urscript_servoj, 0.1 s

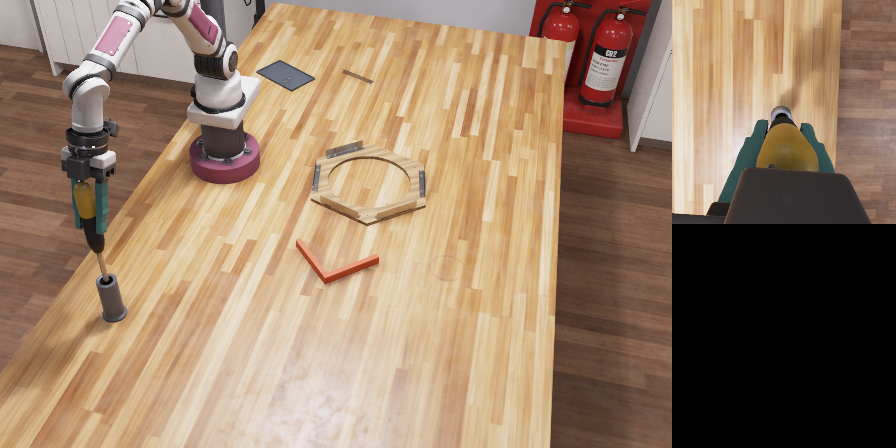R joints 94 31 78 -17 64 -17, -35 -523 238, -2 -29 -96, -100 6 0, 31. Camera 603 -1361 1107, -17 73 -66, 97 25 2
servoj([1.6373, 0.5393, 1.3593, -0.2967, 1.1125, -0.3030])
rq_move(157)

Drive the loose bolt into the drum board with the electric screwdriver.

servoj([1.6013, 0.5095, 1.3856, -0.3092, 1.1118, -0.2716])
rq_move(255)
